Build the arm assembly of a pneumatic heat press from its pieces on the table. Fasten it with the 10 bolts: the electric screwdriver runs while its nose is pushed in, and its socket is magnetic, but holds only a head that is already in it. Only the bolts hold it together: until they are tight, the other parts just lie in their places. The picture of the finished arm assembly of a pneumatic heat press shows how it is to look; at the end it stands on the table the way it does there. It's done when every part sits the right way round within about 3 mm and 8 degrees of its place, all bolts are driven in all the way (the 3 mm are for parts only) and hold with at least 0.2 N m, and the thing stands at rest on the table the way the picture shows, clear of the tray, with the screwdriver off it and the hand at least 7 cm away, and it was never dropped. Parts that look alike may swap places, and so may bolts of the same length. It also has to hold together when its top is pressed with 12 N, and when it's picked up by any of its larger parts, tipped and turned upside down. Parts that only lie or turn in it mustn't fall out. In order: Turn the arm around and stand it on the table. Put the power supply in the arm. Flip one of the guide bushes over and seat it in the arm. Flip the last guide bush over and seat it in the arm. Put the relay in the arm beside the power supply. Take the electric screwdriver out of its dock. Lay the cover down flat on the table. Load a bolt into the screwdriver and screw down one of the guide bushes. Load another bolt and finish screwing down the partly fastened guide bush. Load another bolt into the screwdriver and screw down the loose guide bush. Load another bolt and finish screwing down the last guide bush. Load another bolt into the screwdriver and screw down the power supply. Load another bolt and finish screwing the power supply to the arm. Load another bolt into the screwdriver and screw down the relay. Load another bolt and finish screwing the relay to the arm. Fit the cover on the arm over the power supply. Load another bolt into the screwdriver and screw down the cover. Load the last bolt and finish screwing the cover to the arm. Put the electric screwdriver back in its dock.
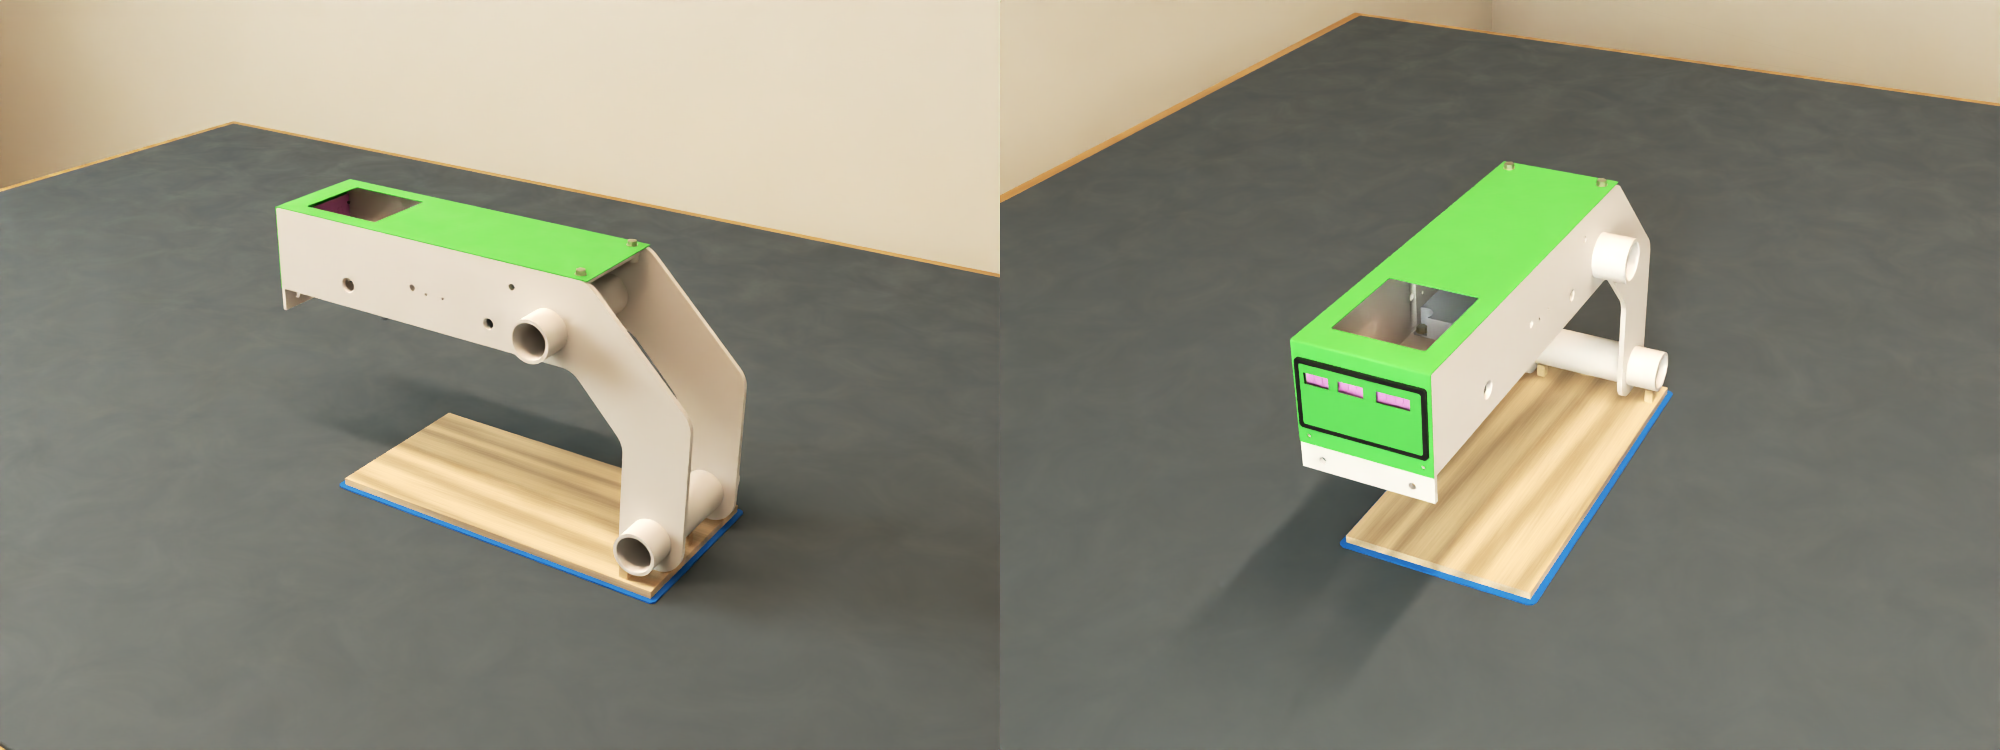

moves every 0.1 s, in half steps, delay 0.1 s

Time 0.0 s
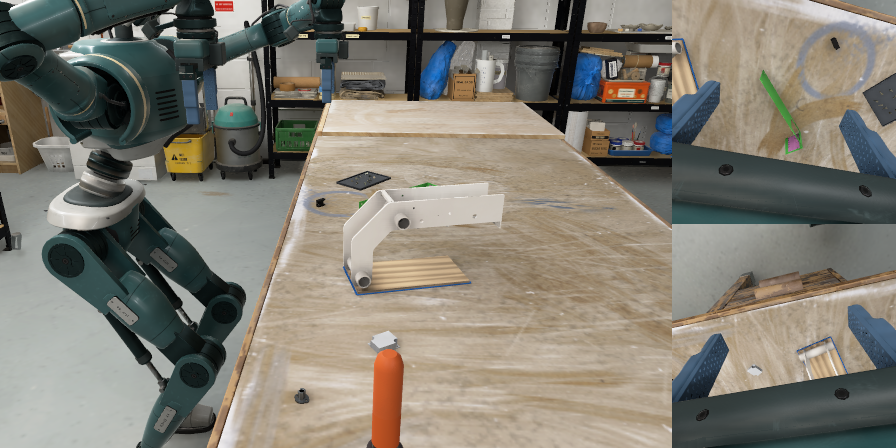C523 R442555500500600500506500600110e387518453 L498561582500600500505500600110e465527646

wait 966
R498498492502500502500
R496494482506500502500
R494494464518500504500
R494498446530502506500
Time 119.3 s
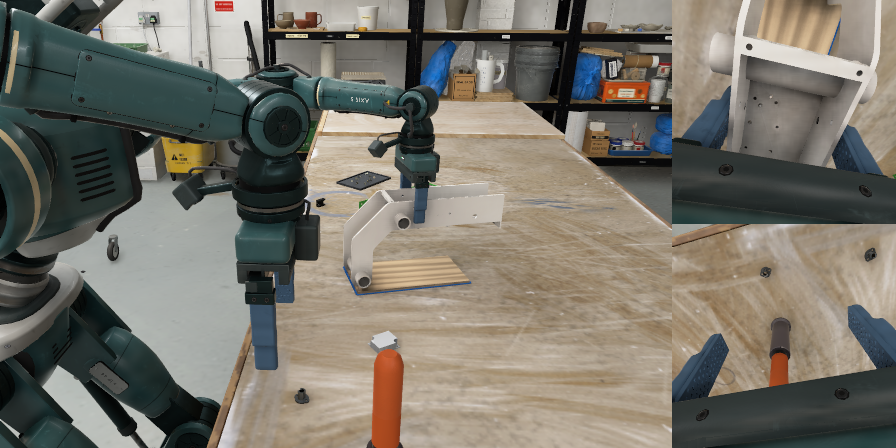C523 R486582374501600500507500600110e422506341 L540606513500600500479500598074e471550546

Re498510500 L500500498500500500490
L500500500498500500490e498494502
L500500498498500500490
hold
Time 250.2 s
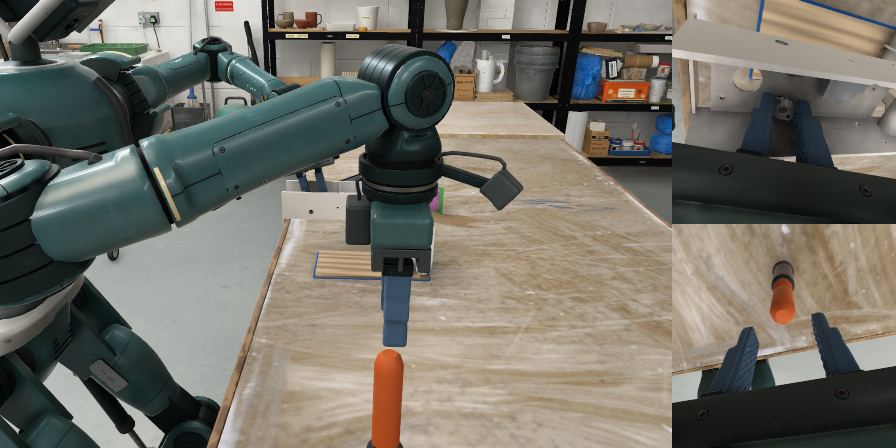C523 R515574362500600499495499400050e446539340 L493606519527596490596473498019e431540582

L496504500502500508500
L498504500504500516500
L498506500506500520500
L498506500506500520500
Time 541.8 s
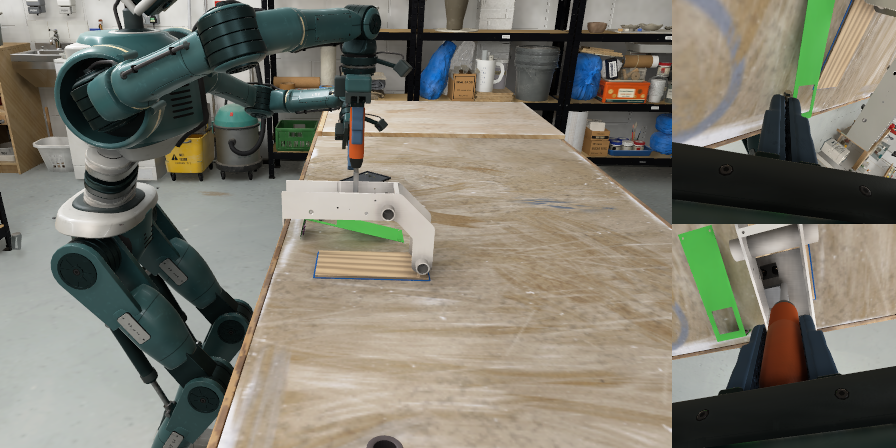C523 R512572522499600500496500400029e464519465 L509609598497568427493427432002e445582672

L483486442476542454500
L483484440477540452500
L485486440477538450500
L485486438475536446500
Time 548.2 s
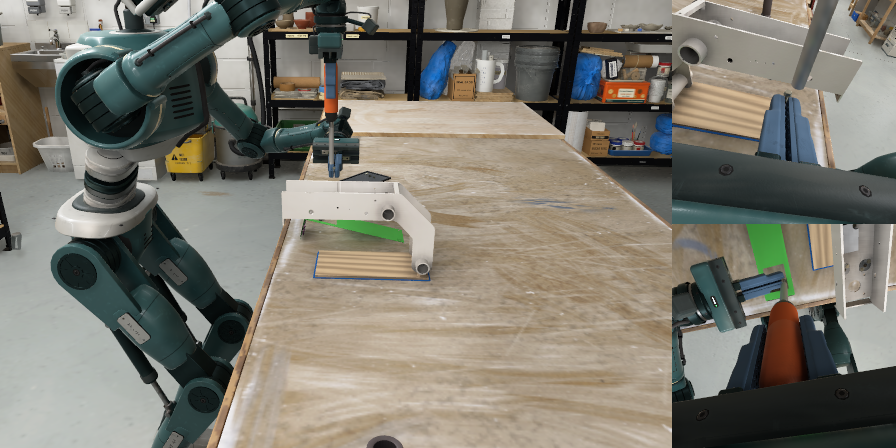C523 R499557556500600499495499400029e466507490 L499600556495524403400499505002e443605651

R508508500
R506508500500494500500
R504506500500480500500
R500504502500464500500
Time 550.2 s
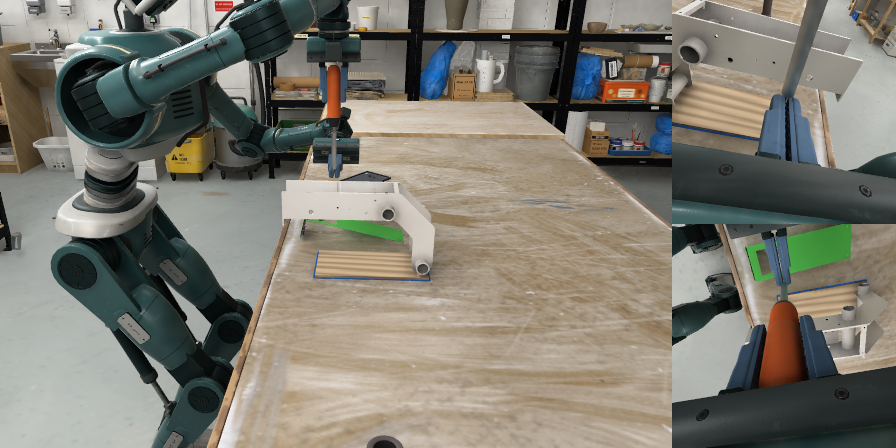C523 R500559557501600499600499503029e472517489 L500601556495524403400499505002e443605651

hold
hold
hold
hold
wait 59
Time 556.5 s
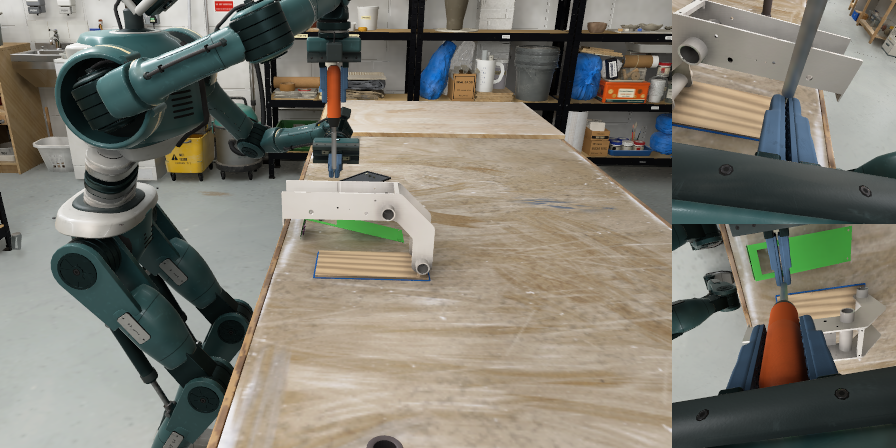C523 R500559557501600499600499503029e472518489 L500601557495524403400499505002e443605651

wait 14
L500500500500500500514
L500500500500500500507
R500498500
R500490498
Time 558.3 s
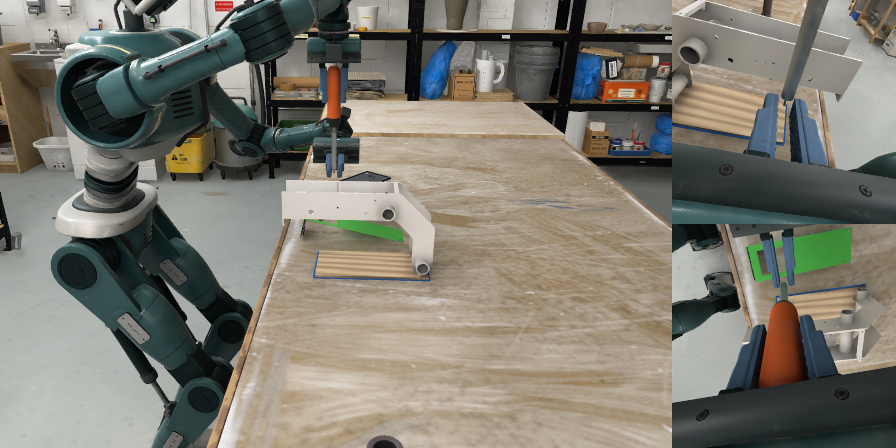C523 R500559557501600500600499503029e472518489 L500600556495524403400499505007e443604651

R500484498500504500500
R502472494500514500500 L500502504
R502464488500526500500 L500502512
R500458476500544500500 L502506526502498504500
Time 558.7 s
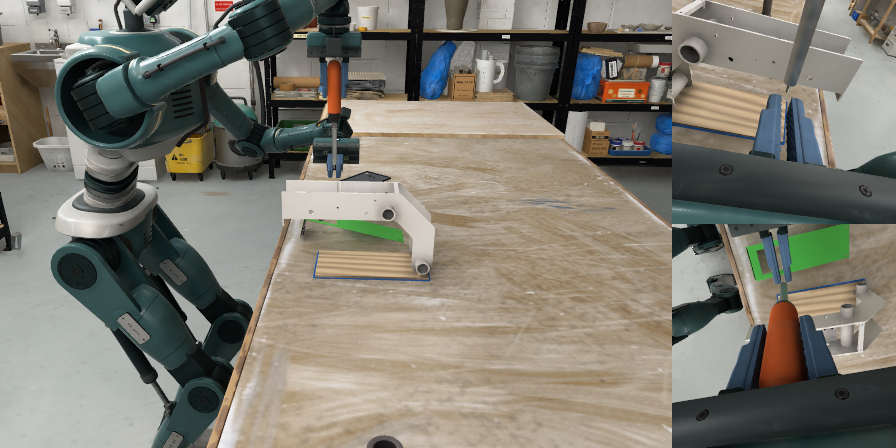C523 R501554556501600500600499493029e470515489 L500601558495524403400499505007e442604652

R500460468500556500500 L502508540506496512503
R502468458502564500500 L505512552512492524500
R505476452502566500500 L507514560518488536500
R505482448500568500500 L509516562524484546500
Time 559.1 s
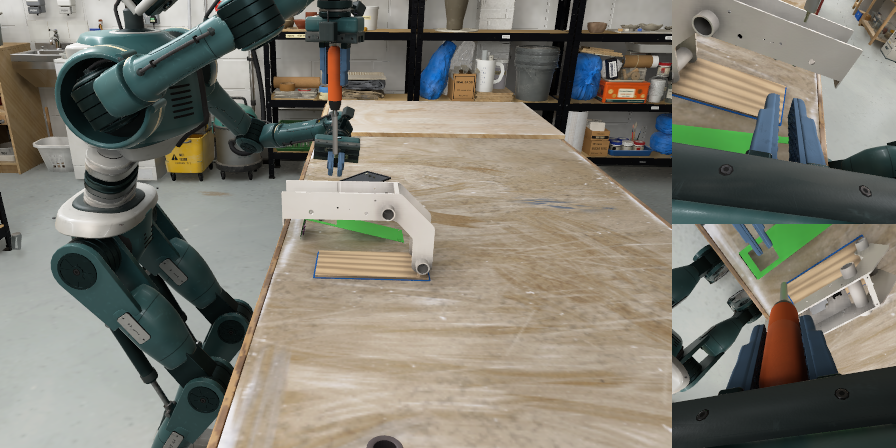C523 R501548547501600501587500451029e467511482 L500603568496531405402483499010e440601659

R505486446500570502500e476482462 L513516562525480552500
R505490444500568502500 L515516562527476554500
R503494444502568500500 L515516560527472554500
R501500446502570500500 L515516560529470554500
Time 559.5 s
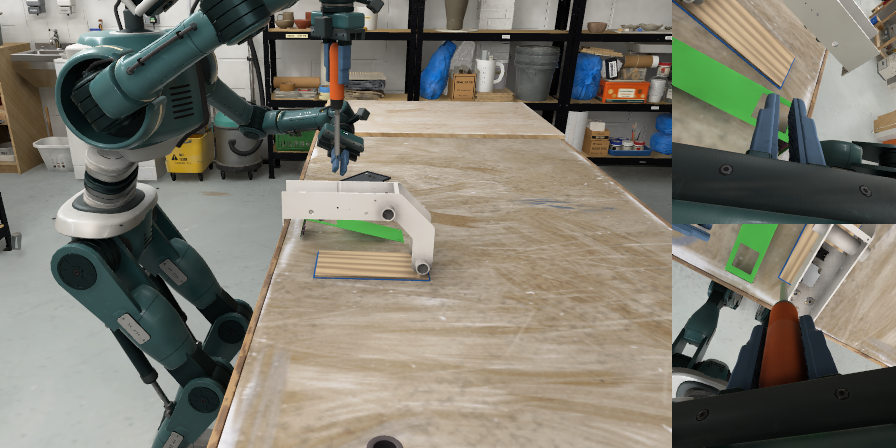C523 R502546535500600501552500415029e462509473 L503606581496547412417449476010e442592667

R501508450502568502500 L513516560529468552500
R502520458500562502500 L515514560527464550500
R504534468500556502500 L517516560527462550500
R504548484500542502500 L517516560527460548500
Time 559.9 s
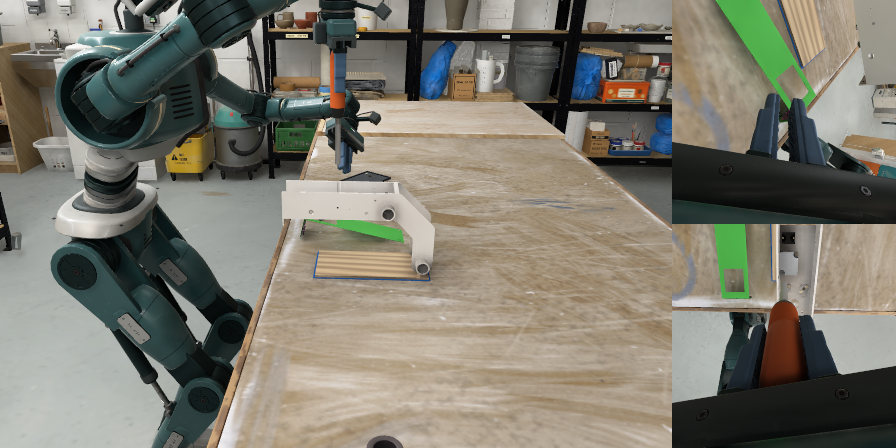C523 R502549527500600501513501401029e459509467 L506608592497561421446432450010e443586671

R502556498500528502500 L515516560528458544500
R500556510500514500500 L515518560528456542500
R500548516 L517516560528454540500
R500534512 L517516558528452538500
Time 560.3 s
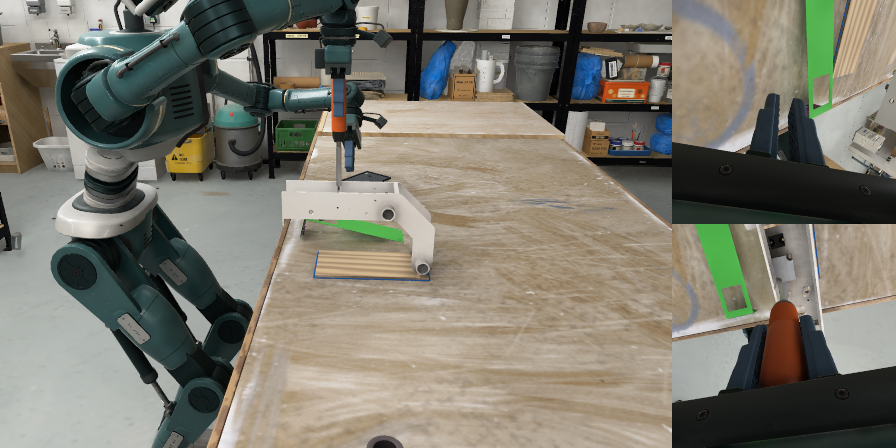C523 R503562527500600502495502400029e461514464 L510612606497576435494435424010e445579674

R500522508 L517516560528450536500
Re500498502 L515516562528448534500
R500502502 L517516564528446532500
L519518564528444528500
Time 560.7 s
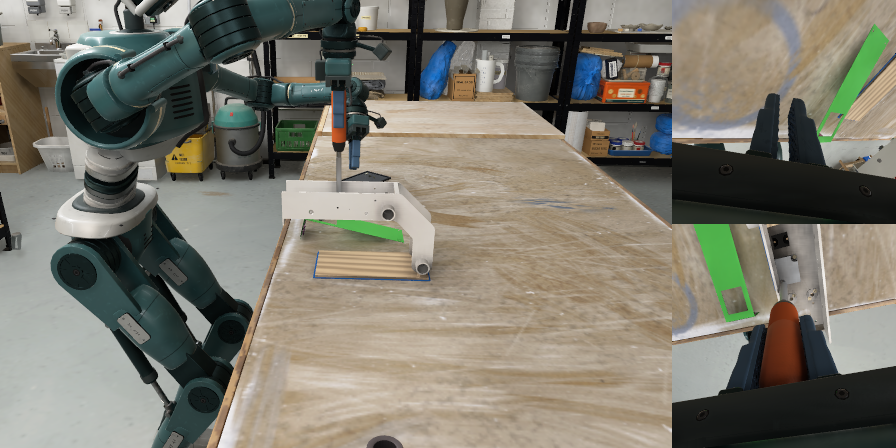C523 R503565528500600502495502400029e461514465 L513615619498587451539456419010e446575675

L519518562528444526500
L517518562526442522500
L517518562526440520500
L517520560528440518500
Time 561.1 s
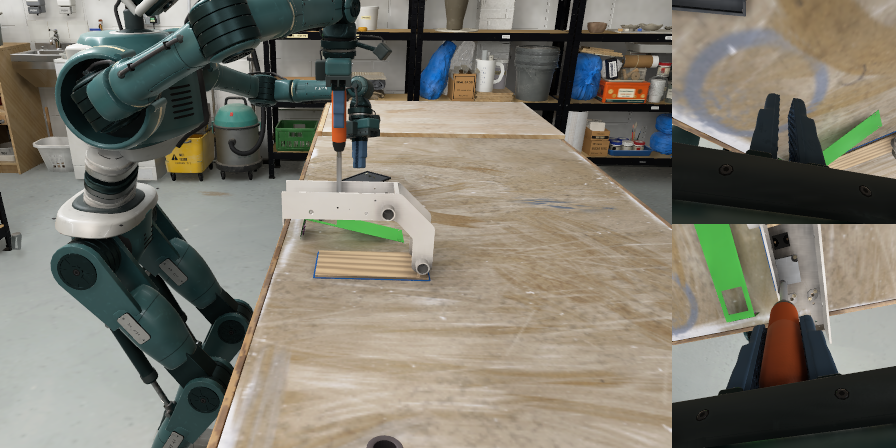C523 R503565528500600502495502400029e461514465 L518619632499595468575480438010e448572675

L517522560528440514500
L515526560526438512500
L515528558526440508500
L513534548524444506500
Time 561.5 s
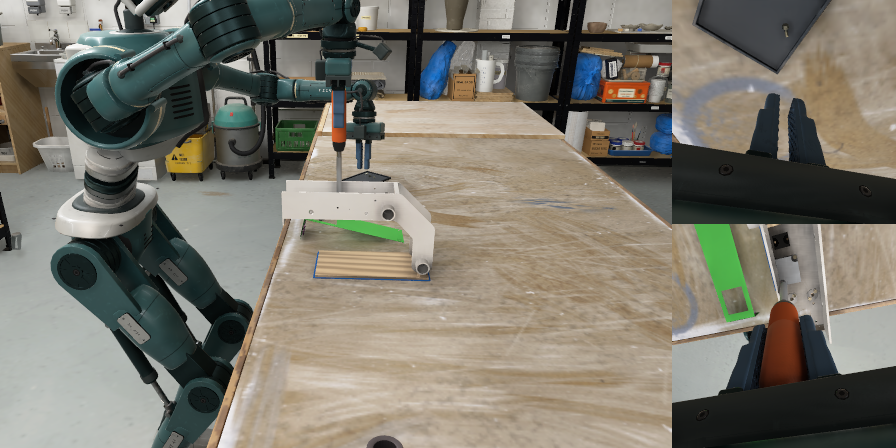C523 R503565528500600502495502400029e461514465 L521624643500599484595495470010e449572674

L512538538522450504500
L506540526516464502500
L502538514510476500500
L502530506
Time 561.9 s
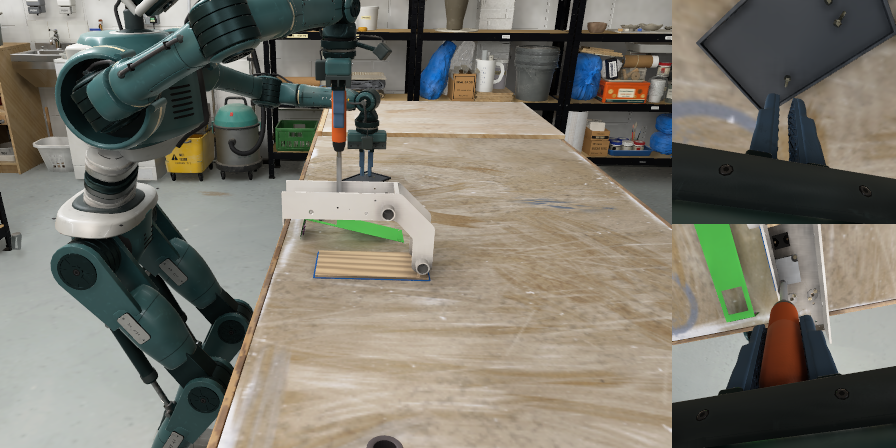C523 R503565528500600502495502400029e461514465 L524633651500600498600500503010e451574672

L500518502502496500500
L500508500
hold
hold
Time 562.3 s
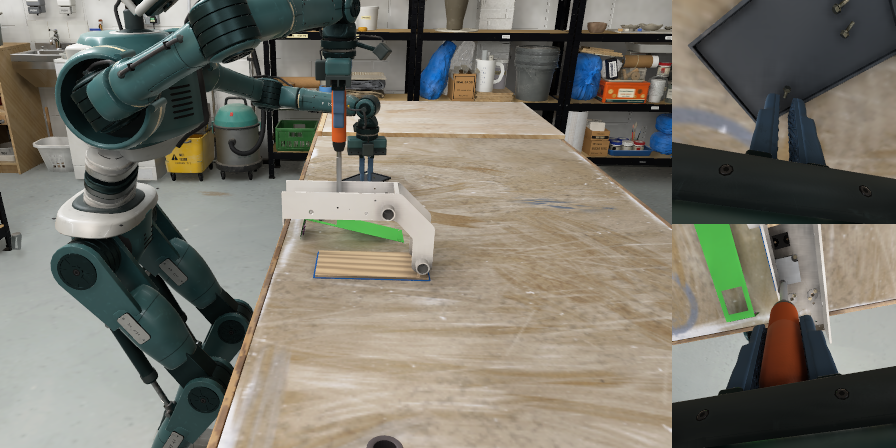C523 R503565528500600502495502400029e461514465 L524636651500600499600500505010e451575671

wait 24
R500500500 L500502502
R500504502 L500502506500502498500
R500508502 L500504512
R500510502 L500504518
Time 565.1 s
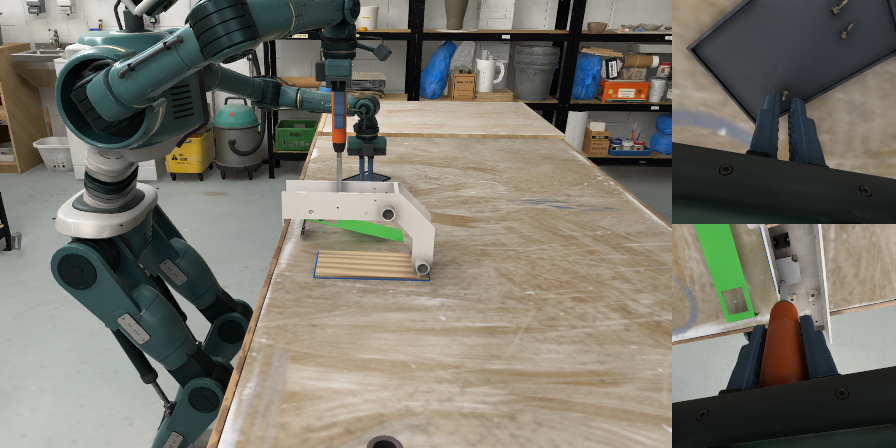C523 R503566529500600502495502400029e462515465 L524636652501600499600499504010e451575671

R500510502 L500508516500502500500
R498510504 L500510510
R500508502 L498510504
R500506500 L498510500
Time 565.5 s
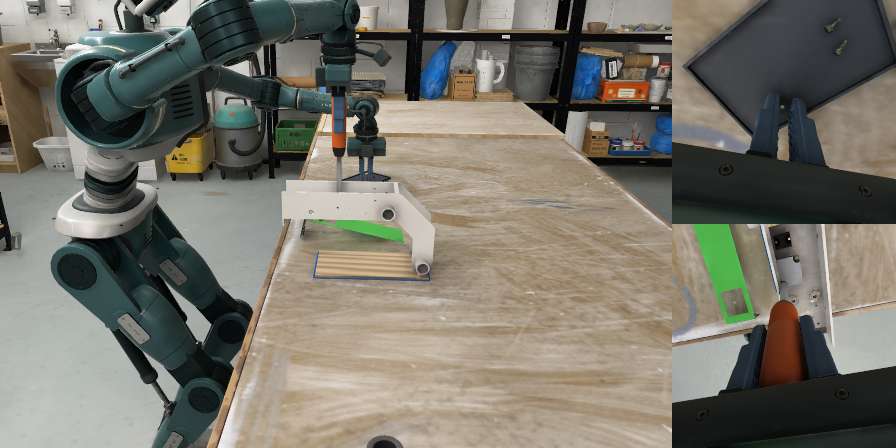C523 R503569529500600502495502400029e462516465 L524638654501600499600499503010e450575672

R502502500 L500508500
R502500500 L500508500
R502500502 L500504500
R500500502
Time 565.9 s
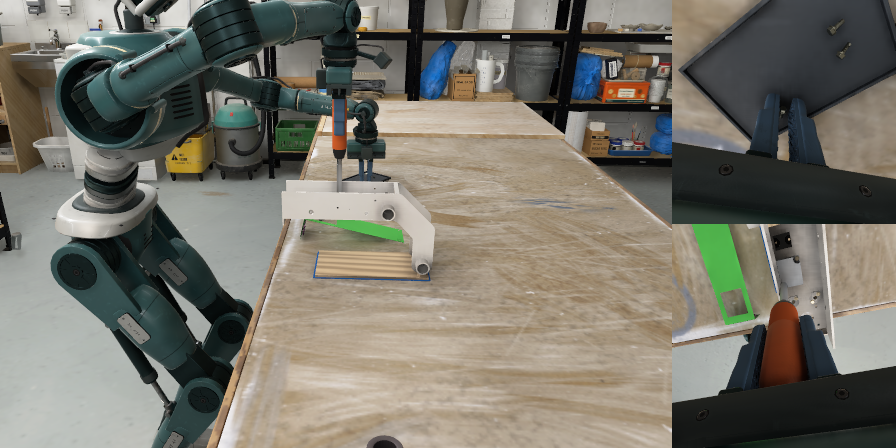C523 R503569529500600502495502400029e462516465 L524639654501600499600499503010e450576671

R498500500
hold
R498498498
R500498496
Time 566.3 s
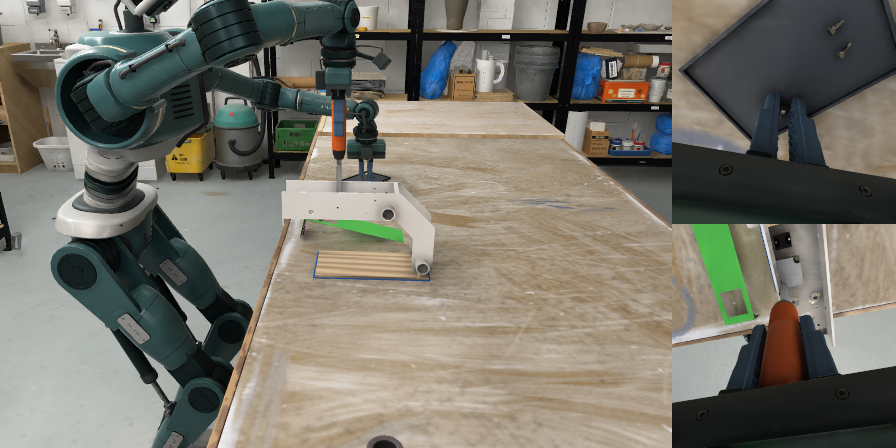C523 R503570529500600502495502400029e462516465 L524639654501600499600499503010e450576671

R502498498
hold
hold
R500500502
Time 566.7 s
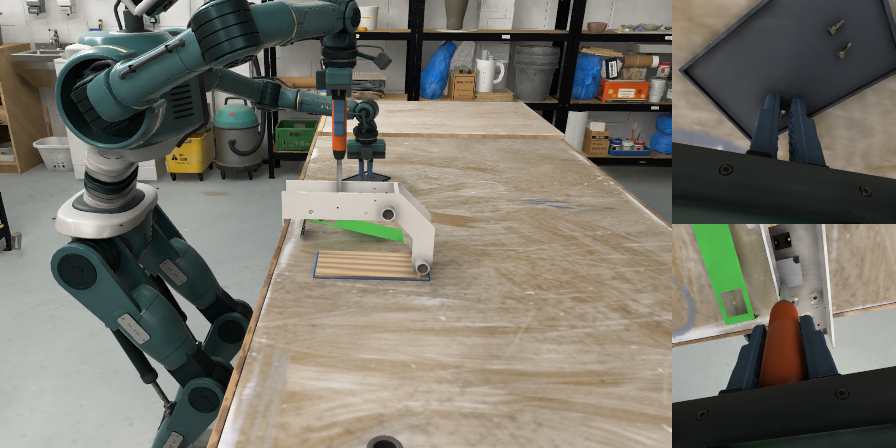C523 R503570529500600502495502400029e462516465 L524639654501600499600499503010e450576671

hold
R500500500
hold
hold
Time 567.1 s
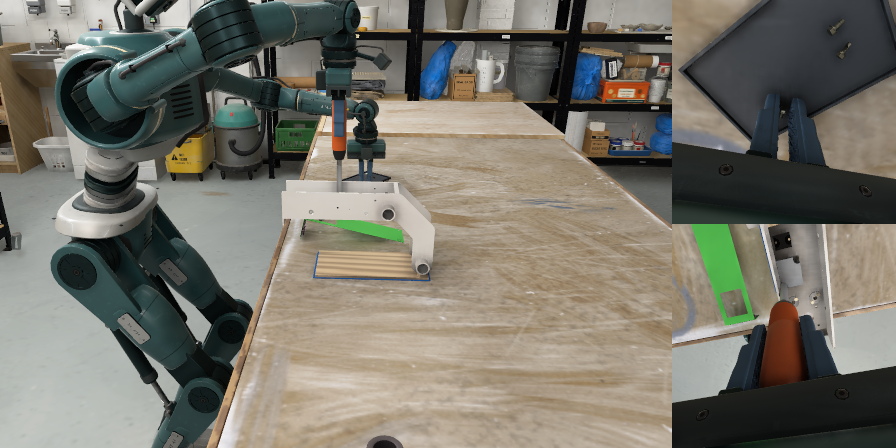C523 R503570529500600502495502400029e462516465 L524639654501600499600499503010e450576671

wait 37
R500500500
hold
R500504500
R500506500 L498502500500498500490
R502508500
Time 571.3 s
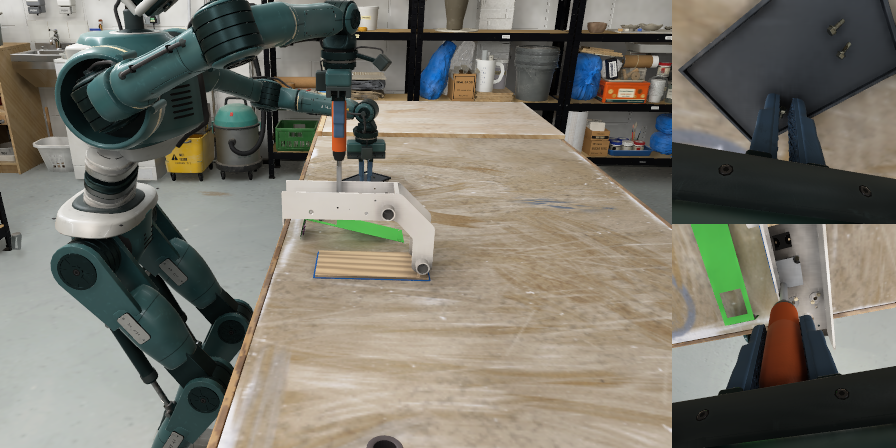C523 R503570529500600502495502400029e462517465 L524639654501600499600499503007e450576671

R502510500
R502512500 L502502500
hold
R500510500
